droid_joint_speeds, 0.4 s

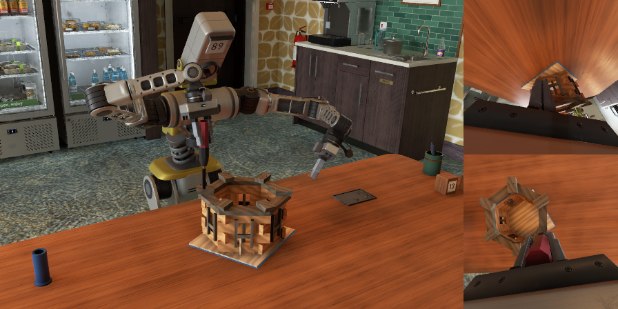R joints 122 48 -88 113 -75 95 -121, 407 -167 343, 30 4 -95, 14 -99 0, 30. L joints 66 69 -64 99 112 -76 84, 440 256 153, 4 -58 -82, 85 -41 34, 2. Torso joints 354. Base. Camera 1688 -857 827, -80 49 -34, 52 85 1

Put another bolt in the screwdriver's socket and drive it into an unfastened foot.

[0.00, 0.00, 0.00, 0.01, 0.00, 0.00, 0.00, 1.00, 0.03, -0.04, -0.01, 0.04, 0.12, 0.10, 1.06, 1.00, 0.000, 0.000, 0.000, 0.000]
